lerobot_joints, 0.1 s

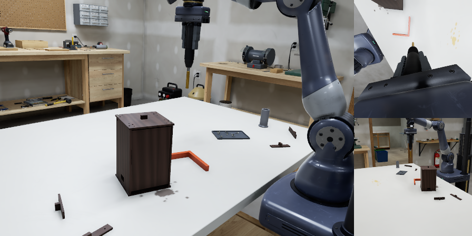R joints -8 28 43 0 109 -85, 530 63 392, 0 0 -100, 100 4 0, 33. Torso joints 405. Base. Camera -128 820 436, 65 -70 -29, -72 -69 6
{"j1.pos": -7.6, "j2.pos": 28.2, "j3.pos": 42.8, "j4.pos": 0.3, "j5.pos": 108.7, "j6.pos": -84.7, "grip.pos": 30, "t1.pos": 405.0, "forward.pos": 0.0, "left.pos": 0.0, "turn_left.pos": 0.0}

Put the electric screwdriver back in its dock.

{"j1.pos": -7.7, "j2.pos": 28.2, "j3.pos": 42.7, "j4.pos": 0.2, "j5.pos": 108.8, "j6.pos": -84.7, "grip.pos": 0, "t1.pos": 405.1, "forward.pos": 0.0, "left.pos": -52.4, "turn_left.pos": 0.0}
